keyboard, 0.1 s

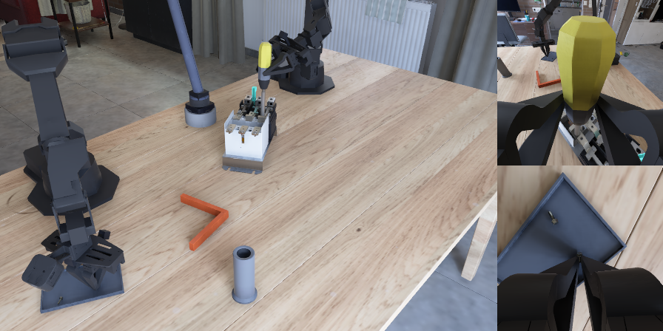R -297 649 596, 0 100 1, 92 0 -39, 2. L 35 420 1102, -76 45 -47, -52 1 85, 30. Camera 664, 0 54 84, 100 1 0

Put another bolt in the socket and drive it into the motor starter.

R> x1 L> x11
